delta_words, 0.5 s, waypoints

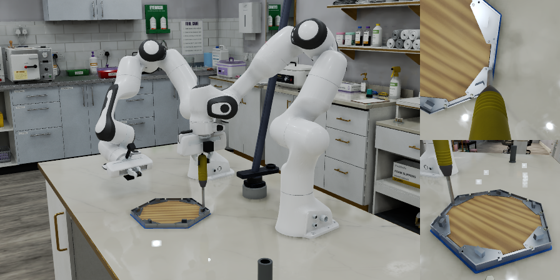R -306 602 1951, 62 25 -74, -77 0 -64, 2. L -37 509 1800, 0 100 -1, 82 1 57, 34. Camera 707, 0 23 97, 100 2 0

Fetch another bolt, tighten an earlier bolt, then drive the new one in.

R near 1 close 1 L down 4 tipaway 0 close 7
